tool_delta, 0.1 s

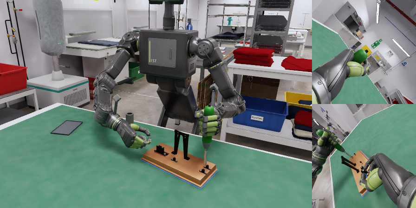R -13 476 870, 92 34 20, 13 20 -97, 5, tips 18 33 106, 18 62 108, 6 43 74, -10 40 66, -21 39 59. L 127 337 728, -85 -7 -52, -52 13 84, 0, tips 35 -63 103, 20 -36 70, 5 -35 69, -9 -31 65, -22 -30 63. Base. Camera 562, 0 36 93, 100 -1 0

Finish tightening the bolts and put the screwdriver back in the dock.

R500500500500500500499t500500500i500500500m500500500r500500500l500500500 L497499500500499500500t499498498i501492486m499488490r498488489l500491485 B500500500
